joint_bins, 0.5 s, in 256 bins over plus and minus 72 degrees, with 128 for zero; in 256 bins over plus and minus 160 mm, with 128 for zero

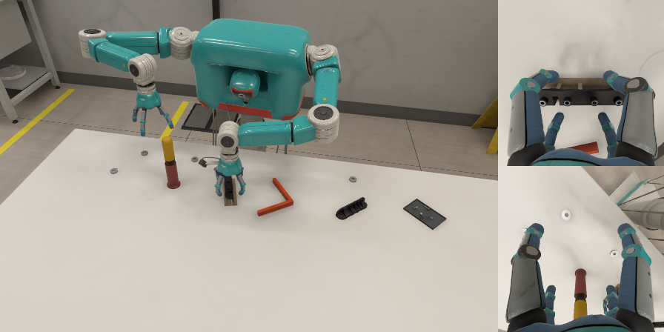R joints 69 79 -57 133 97 -90 -19, 340 -280 930, 0 0 -100, 0 100 0, 126, tips 0 -73 123, 72 0 123, 0 72 123, -72 0 123. L joints 78 27 -79 90 -101 82 -34, 436 42 793, -1 0 -100, -40 -92 1, 86, tips 0 50 123, 49 0 123, 0 -49 123, -49 0 123. Torso joints 384. Base. Camera 1302 339 1649, -74 -20 -64, -27 96 2

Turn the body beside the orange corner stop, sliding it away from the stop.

128 128 128 128 128 128 128 255 128 128 128 128 128 128 128 128 128 128 128 128 125 126 126 125 125 125 127 175 128 128 128 128 128 128 128 128 128 128 128 128 128 128 128 128
